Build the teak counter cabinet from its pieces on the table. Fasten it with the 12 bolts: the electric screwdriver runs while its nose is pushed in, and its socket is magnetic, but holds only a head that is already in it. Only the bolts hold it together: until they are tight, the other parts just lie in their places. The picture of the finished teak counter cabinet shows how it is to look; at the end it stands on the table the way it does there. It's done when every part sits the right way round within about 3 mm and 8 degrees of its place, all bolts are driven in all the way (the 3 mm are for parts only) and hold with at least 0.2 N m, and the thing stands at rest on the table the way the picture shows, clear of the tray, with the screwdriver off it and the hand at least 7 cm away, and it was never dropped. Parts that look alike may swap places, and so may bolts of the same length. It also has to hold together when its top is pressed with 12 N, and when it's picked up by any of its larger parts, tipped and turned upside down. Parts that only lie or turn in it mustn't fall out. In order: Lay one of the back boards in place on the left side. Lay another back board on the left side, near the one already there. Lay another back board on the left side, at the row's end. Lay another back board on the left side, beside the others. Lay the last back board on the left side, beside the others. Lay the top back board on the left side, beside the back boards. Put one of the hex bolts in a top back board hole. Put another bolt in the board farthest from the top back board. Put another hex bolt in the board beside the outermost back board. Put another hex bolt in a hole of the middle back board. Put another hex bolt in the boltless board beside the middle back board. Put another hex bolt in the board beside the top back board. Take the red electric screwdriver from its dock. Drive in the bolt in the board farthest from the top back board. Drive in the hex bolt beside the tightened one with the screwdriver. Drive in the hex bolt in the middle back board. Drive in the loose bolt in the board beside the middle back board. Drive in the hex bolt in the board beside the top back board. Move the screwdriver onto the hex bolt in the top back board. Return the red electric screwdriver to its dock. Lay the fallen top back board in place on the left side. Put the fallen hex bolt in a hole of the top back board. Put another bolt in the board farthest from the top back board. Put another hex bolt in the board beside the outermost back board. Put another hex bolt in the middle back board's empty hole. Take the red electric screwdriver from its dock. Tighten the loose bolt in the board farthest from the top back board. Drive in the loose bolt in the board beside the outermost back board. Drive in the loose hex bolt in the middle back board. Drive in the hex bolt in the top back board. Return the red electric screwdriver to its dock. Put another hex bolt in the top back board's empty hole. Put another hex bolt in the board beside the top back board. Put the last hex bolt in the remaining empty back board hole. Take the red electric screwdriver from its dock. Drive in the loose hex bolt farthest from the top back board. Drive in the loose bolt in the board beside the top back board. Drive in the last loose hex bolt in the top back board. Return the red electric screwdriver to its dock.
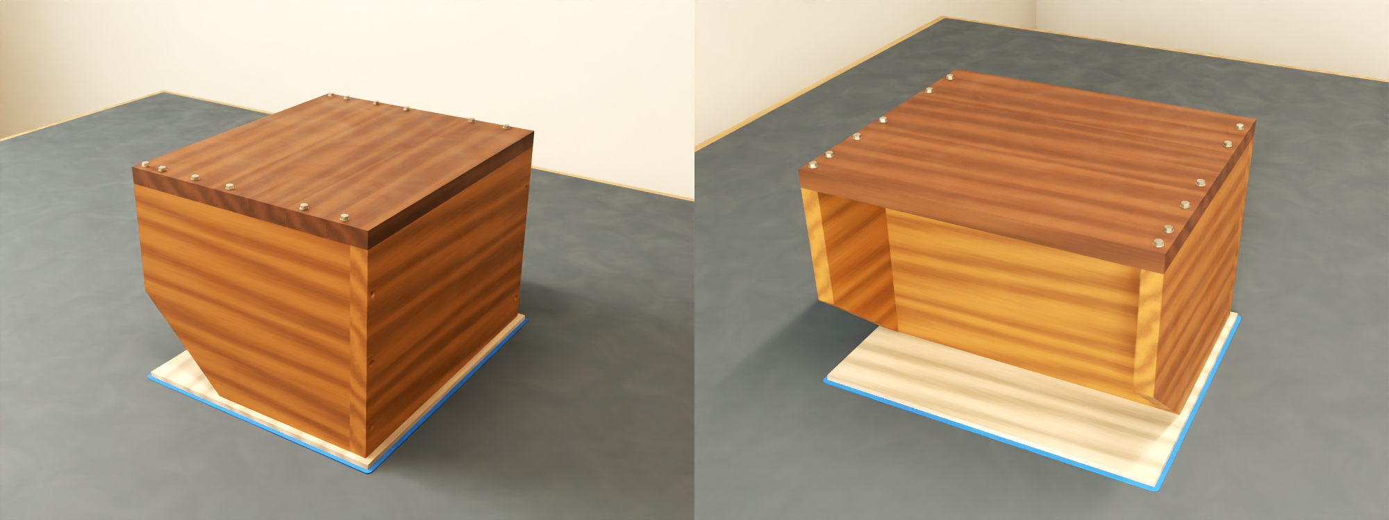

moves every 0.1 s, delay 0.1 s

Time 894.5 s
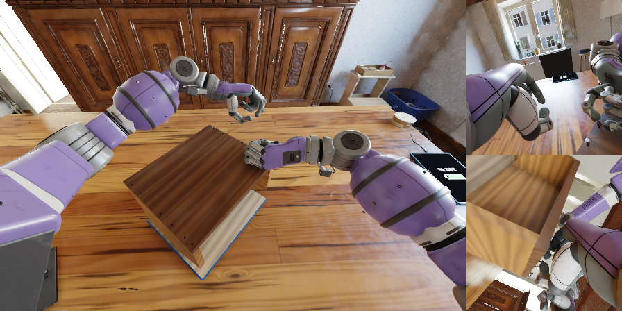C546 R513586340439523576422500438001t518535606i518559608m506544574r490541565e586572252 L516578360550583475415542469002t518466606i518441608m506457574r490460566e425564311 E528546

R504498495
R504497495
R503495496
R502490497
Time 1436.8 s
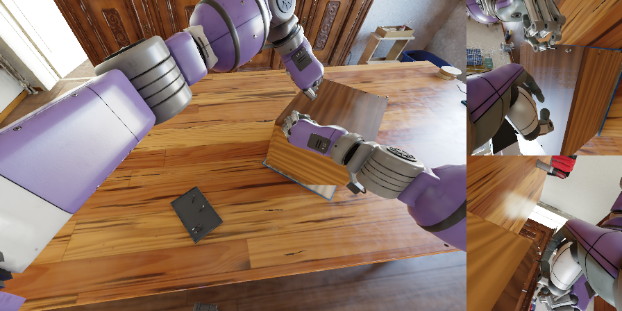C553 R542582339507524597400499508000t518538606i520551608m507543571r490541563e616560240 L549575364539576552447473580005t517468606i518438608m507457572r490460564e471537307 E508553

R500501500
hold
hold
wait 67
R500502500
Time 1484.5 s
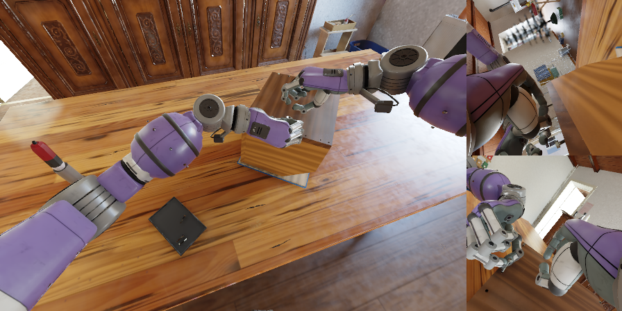C553 R538578350454587517417451526001t518535607i518559608m506543574r490540566e612541272 L540583336579523557441500581000t518461606i519448608m506456571r490460564e436580280 E497552

hold
hold
hold
hold
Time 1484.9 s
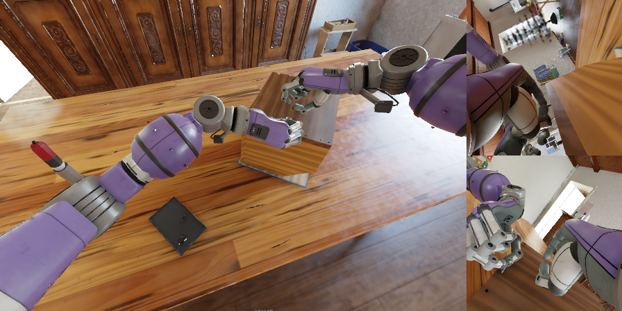C553 R538578350454587517417451526001t518535607i518559608m506543574r490540566e612541272 L540583336579523557441500581000t518461606i519448608m506456571r490460564e436580280 E497552

hold
hold
hold
hold
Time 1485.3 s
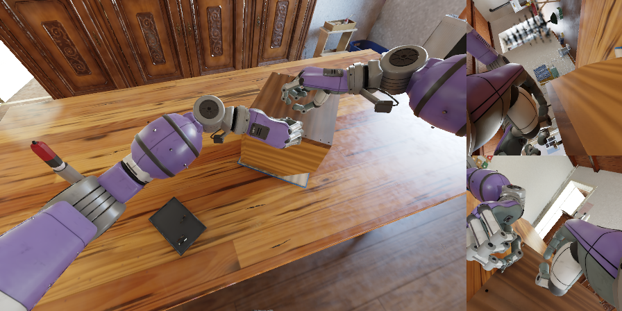C553 R538578350454587517417451526001t518535607i518559608m506543574r490540566e612541272 L540583336579523557441500581000t518461606i519448608m506456571r490460564e436580280 E497552

hold
hold
Li500501500
L500501500i500501500
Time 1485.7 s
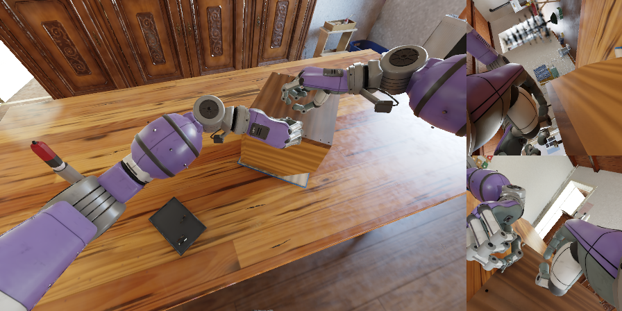C553 R538578350454587517417451526001t518535607i518559608m506543574r490540566e612541272 L540583336579523557441500581000t518461606i519448608m506456571r490460564e436580280 E497552

L500502500t500501500i500499500
L500502500
Lt500502500i500498500
Lt500505500i499493500m500500501r500500501
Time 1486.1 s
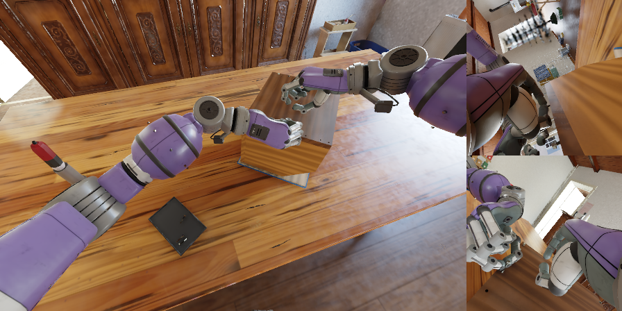C553 R538578350454587517417451526001t518535607i518559608m506543574r490540566e612541272 L540584336579523557441500581000t518462606i519447608m506456571r490460564e436580279 E497552

Lt500503500m500500502r500500502
hold
Lm500500502
hold
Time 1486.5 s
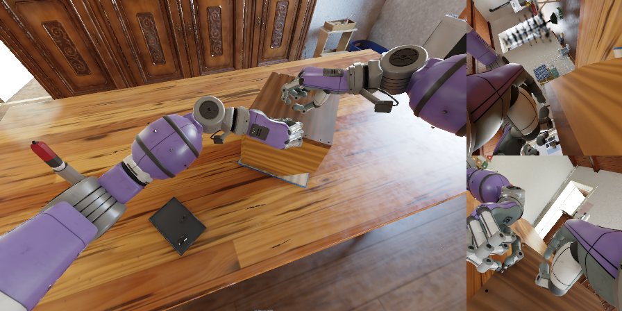C553 R538578350454587517417451526001t518535607i518559608m506543574r490540566e612541272 L540584336579523557441500581002t517465606i518441608m506456573r490460565e436580279 E497552

hold
L499500499
L498499498
L496499497
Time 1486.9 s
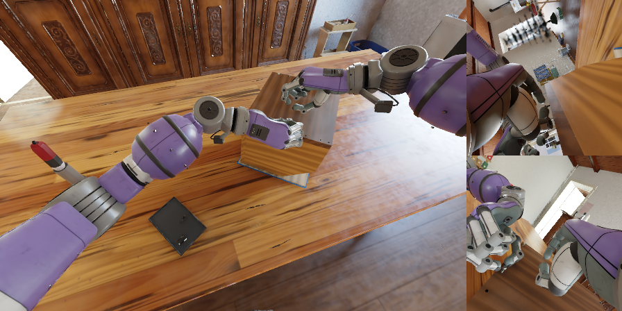C553 R538578350454587517417451526001t518535607i518559608m506543574r490540566e612541272 L540584336579523557441500581002t517465606i518441608m506456574r490460566e436580279 E497552

L494498496
L494497496
L496494497
L498489498
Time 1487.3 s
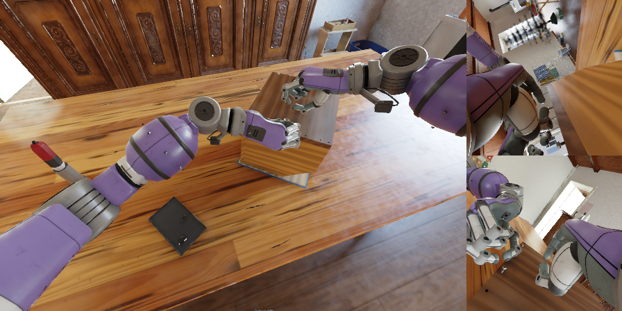C553 R538578350454587517417451526001t518535607i518559608m506543574r490540566e612541272 L538583334579523557441500581002t517465606i518441608m506456574r490460566e434581278 E497552

L499484499e494491506
L499480499
L499477500
L500479500
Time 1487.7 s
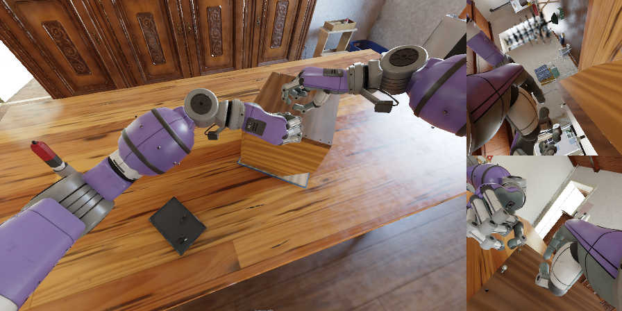C553 R538578349454587517417451526001t518535607i518559608m506543574r490540566e612541272 L537577333579523557441500581002t517465606i518441608m506456574r490460566e431577280 E497552

L501484500
L500490500
L500496500
hold
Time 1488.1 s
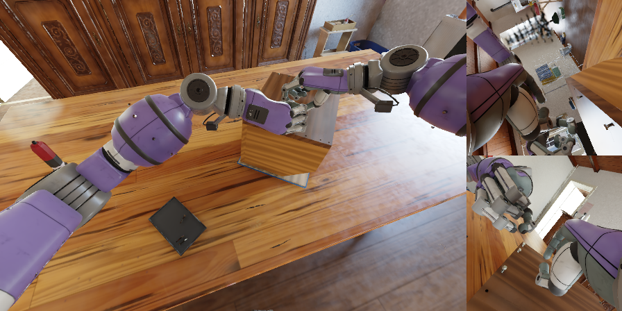C553 R538578349454587517417451526001t518535607i518559608m506543574r490540566e612541272 L537569333579523557441500581002t517465606i518441608m506456574r490460566e431574283 E497552

hold
hold
hold
hold
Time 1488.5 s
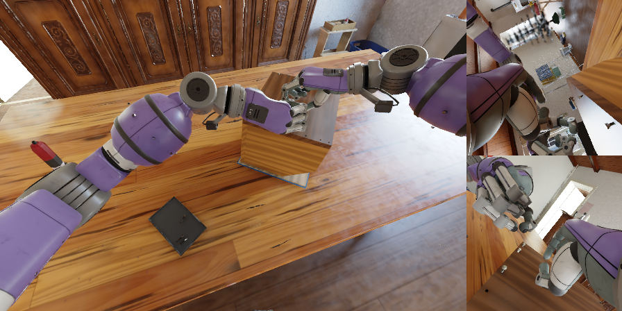C553 R538578349454587517417451526001t518535607i518559608m506543574r490540566e612541272 L537569333579523557442500581002t517465606i518441608m506456574r490460566e431574283 E497552

hold
hold
hold
hold
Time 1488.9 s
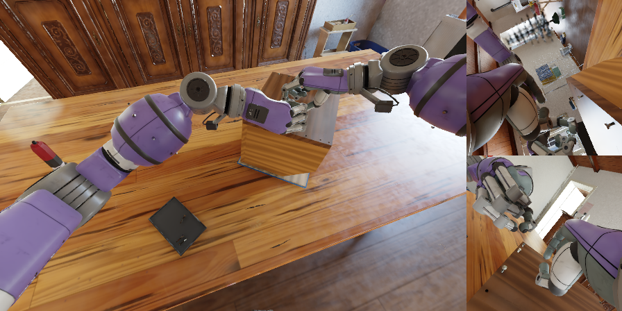C553 R538578349454587517417451526001t518535607i518559608m506543574r490540566e612541272 L537569333579523557442500581002t517465606i518441608m506456574r490460566e431574283 E497552

hold
hold
hold
hold
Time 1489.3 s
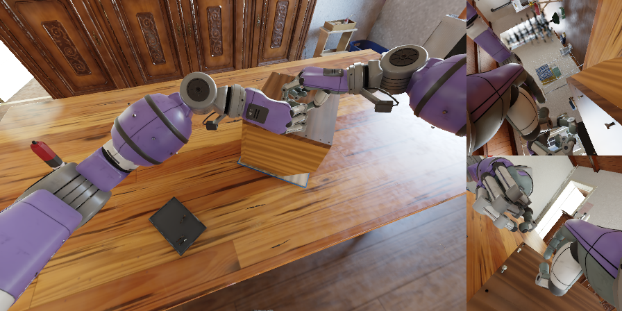C553 R538578349454587517417451526001t518535607i518559608m506543574r490540566e612541272 L537569333579523557442500581002t517465606i518441608m506456574r490460566e431574283 E497552

hold
hold
hold
hold
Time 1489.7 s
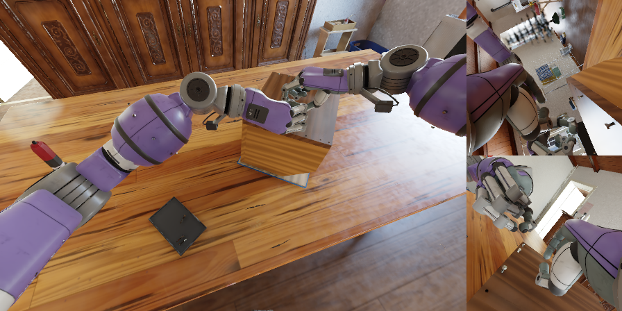C553 R538578349454587517417451526001t518535607i518559608m506543574r490540566e612541272 L537569333579523557442500581002t517465606i518441608m506456574r490460566e431574283 E497552

hold
hold
hold
hold
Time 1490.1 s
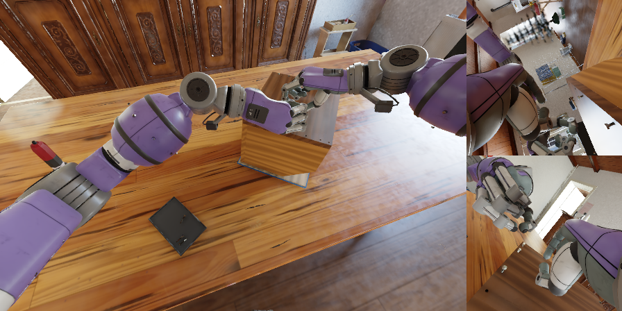C553 R538578349454587517417451526001t518535607i518559608m506543574r490540566e612541272 L537569333579523557442500581002t517465606i518441608m506456574r490460566e431574283 E497552

hold
hold
hold
hold
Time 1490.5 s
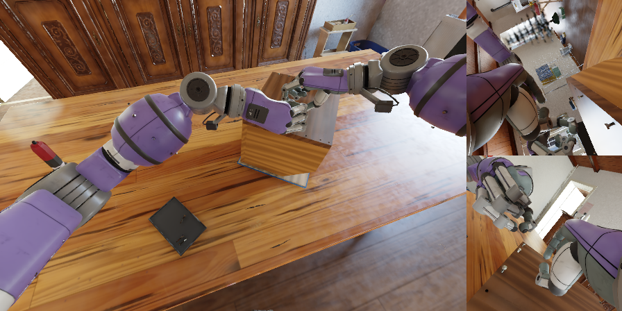C553 R538578349454587517417451526001t518535607i518559608m506543574r490540566e612541272 L537569333579523557442500581002t517465606i518441608m506456574r490460566e431574283 E497552

hold
hold
hold
L498500501500499500500
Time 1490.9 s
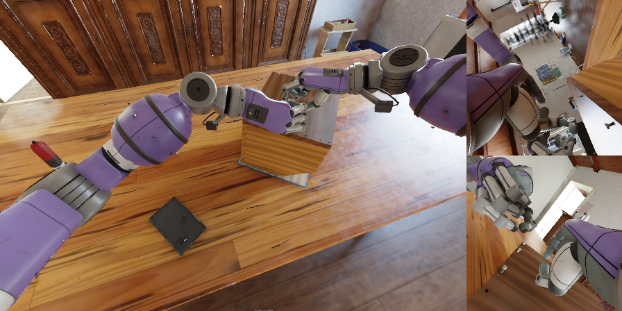C553 R538578349454587517417451526001t518535607i518559608m506543574r490540566e612541272 L537569333579523557442500581002t517465606i518441608m506456574r490460566e431574283 E497552

L492499502499496501500
L483498504497492502500
L471497508496487502500
L461496511494483503500e463486490
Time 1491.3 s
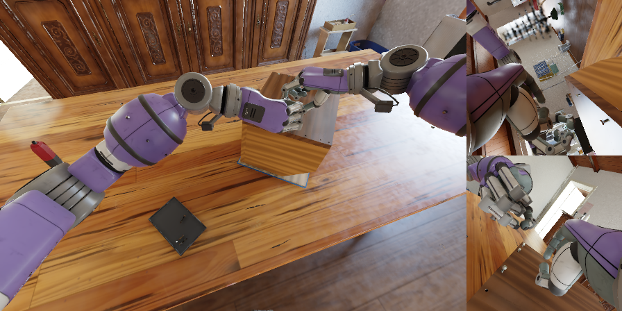C553 R538578349454587517417451526001t518535607i518559608m506543574r490540566e612541272 L533569334575525561437501577002t517465606i518441608m506456574r490460566e427574282 E497552

L455495511493480503500
L454495511493479501500
L456497510492480499500
L457496509492480499500
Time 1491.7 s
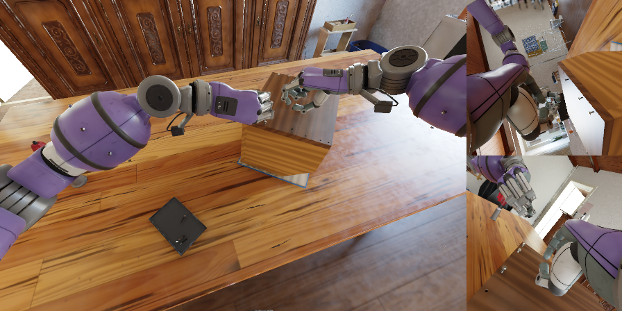C553 R538578350454587517417451526001t518535607i518559608m506543574r490540566e612541272 L514568340554534577417505556002t517465606i518441608m506456574r490460566e411568276 E497552

L456496509492479497500
L453496510491477495500
L453497509491478493500
L454497508491478492500
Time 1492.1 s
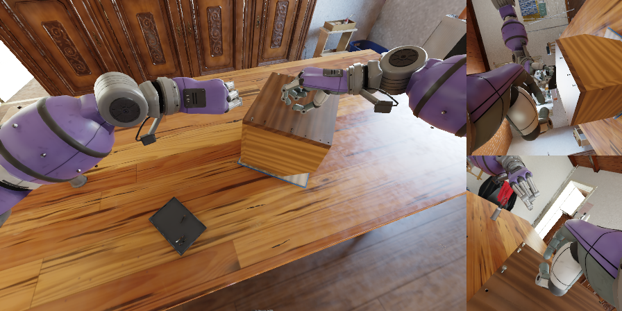C553 R538578350454587517417451526001t518535607i518559608m506543574r490540566e612541272 L493566344530543586404514526002t517465606i518441608m506456574r490460566e400566267 E497552

L455497506491478491500
L456496505492479489500
L455496504492479487500
L456497503491480487500
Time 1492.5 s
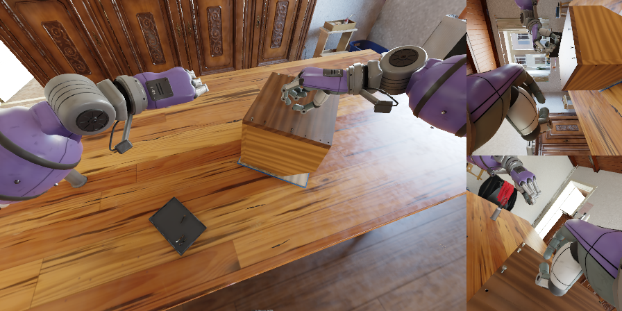C553 R538578350454587517417451526001t518535607i518559608m506543574r490540566e612541272 L472565347508552585405529491002t517465606i518441608m506456574r490460566e394568257 E497552

L457498502491480486500
L458498501492480485500
L458498499492482484500
L458498498492482483500
